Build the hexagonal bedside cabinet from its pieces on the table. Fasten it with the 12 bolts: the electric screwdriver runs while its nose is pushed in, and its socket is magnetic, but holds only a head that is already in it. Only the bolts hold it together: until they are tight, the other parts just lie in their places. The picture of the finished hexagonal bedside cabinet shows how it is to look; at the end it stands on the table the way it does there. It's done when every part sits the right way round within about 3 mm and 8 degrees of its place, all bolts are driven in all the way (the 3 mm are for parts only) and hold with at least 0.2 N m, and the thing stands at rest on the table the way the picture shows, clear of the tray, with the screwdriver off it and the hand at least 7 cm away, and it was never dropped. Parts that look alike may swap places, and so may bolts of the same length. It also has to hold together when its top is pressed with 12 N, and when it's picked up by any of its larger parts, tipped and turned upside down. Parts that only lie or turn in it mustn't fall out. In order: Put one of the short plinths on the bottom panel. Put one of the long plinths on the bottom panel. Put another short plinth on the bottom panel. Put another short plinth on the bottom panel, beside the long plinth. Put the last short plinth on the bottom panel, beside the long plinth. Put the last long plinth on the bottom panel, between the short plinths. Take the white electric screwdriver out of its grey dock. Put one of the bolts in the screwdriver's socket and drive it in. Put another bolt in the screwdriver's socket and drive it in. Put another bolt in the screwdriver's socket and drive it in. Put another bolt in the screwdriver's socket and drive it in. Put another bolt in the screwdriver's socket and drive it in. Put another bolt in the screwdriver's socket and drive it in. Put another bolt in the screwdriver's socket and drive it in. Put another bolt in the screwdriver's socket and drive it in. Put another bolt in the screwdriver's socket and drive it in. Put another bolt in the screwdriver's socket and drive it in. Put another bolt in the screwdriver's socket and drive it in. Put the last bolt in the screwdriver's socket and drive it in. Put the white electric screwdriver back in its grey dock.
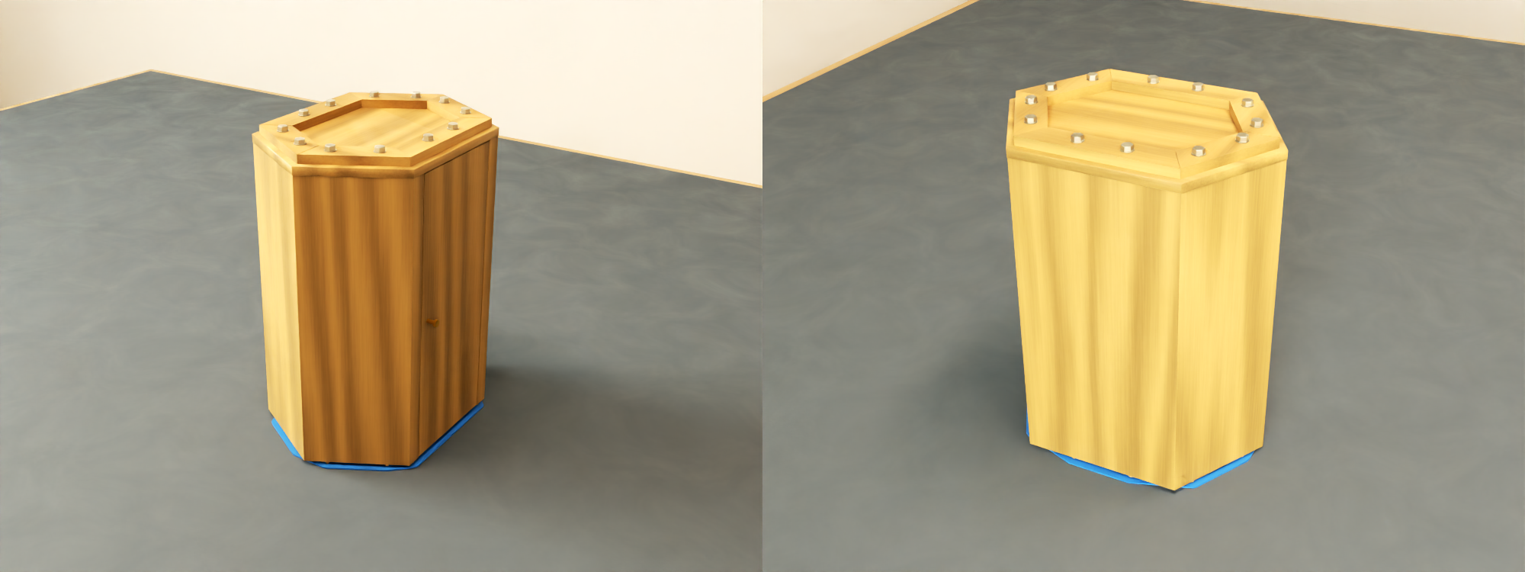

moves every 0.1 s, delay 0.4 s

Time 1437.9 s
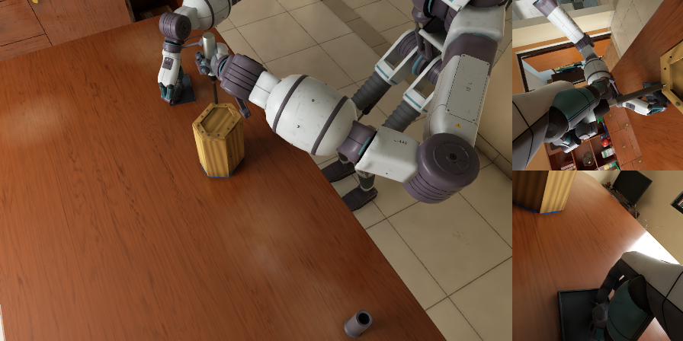C557 R423754501499600499463499407000t524544633i527572636m509554593e500705616 L452672449411538527469495405000t585383597i532458586m507459572e588658357

R499488500t500500501i500501501m500500502
hold
R500499500
hold
hold
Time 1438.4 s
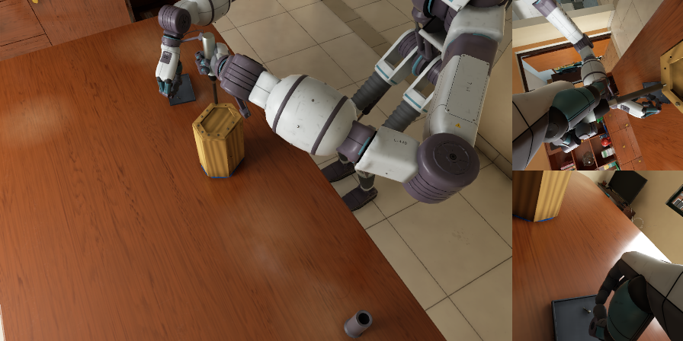C557 R423747500499600499462498408000t524548631i528568634m509554589e498702616 L452672449411538527469495405000t585383597i532458586m507459572e588658357

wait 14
L500500500
L500503500
L500507500
L501508500
L501508500
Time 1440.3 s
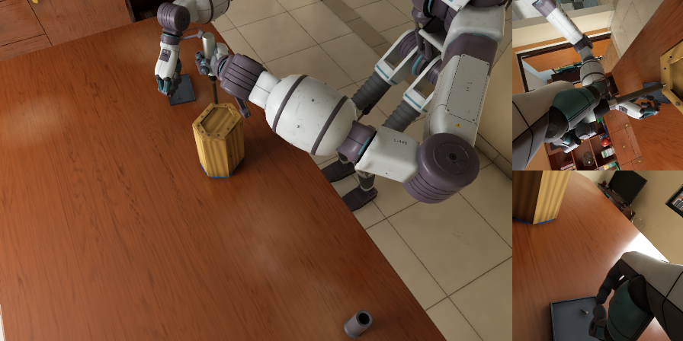C557 R422746501499600499462499408000t524546633i527570636m509554593e498702616 L452672449411538527469495405000t585383597i532458586m507459572e588658357

L500506500
hold
hold
hold
hold
